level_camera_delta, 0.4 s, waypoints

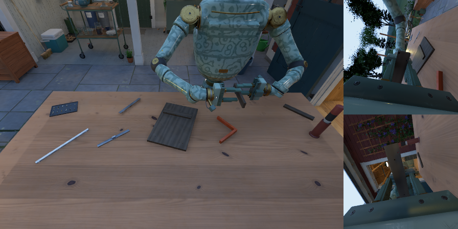R 329 506 673, 100 0 0, 0 100 0, 48. L 351 505 721, -100 0 0, 0 100 0, 29. Base. Camera 690, 1 69 72, 100 -1 0

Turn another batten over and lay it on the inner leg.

R502500499500500500460 L500500500500500499471
